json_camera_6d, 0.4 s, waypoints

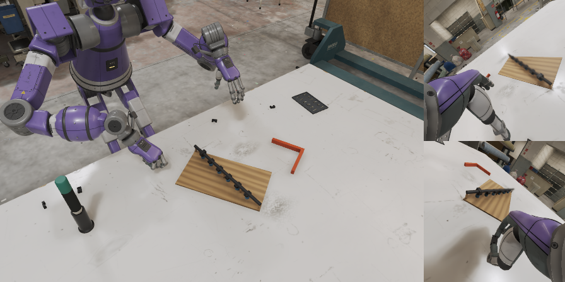R -210 91 1081, 0 67 74, 91 30 -28, 8, tips 18 31 106, 18 63 107, 6 45 63, -10 43 56. L 54 -183 1128, 0 72 69, -61 -55 57, 96, tips 15 12 123, 21 -106 124, 4 -106 125, -13 -107 122. Base. Camera 1596, 1 -72 -69
{"right": {"position": [-0.210, 0.091, 1.081], "rotation": [0.409, -0.677, 0.612, 0.912, 0.303, -0.276], "gripper": 0.008, "thumb": [0.018, 0.031, 0.106], "index": [0.018, 0.063, 0.107], "middle": [0.006, 0.045, 0.063], "ring": [-0.010, 0.043, 0.056]}, "left": {"position": [0.054, -0.183, 1.128], "rotation": [-0.795, 0.417, -0.440, -0.606, -0.552, 0.572], "gripper": 0.096, "thumb": [0.015, 0.012, 0.123], "index": [0.021, -0.106, 0.124], "middle": [0.004, -0.106, 0.125], "ring": [-0.013, -0.107, 0.122]}, "base": [0.000, 0.000, 0.000]}

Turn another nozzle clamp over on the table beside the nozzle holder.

{"right": {"position": [-0.196, 0.107, 1.067], "rotation": [0.374, -0.853, 0.363, 0.918, 0.287, -0.273], "gripper": 0.000, "thumb": [0.018, 0.036, 0.104], "index": [0.019, 0.057, 0.104], "middle": [0.006, 0.045, 0.063], "ring": [-0.010, 0.043, 0.056]}, "left": {"position": [0.054, -0.183, 1.127], "rotation": [-0.795, 0.417, -0.440, -0.606, -0.552, 0.572], "gripper": 0.096, "thumb": [0.015, 0.012, 0.123], "index": [0.021, -0.106, 0.124], "middle": [0.004, -0.106, 0.125], "ring": [-0.013, -0.107, 0.122]}, "base": [-0.001, -0.001, 0.000]}
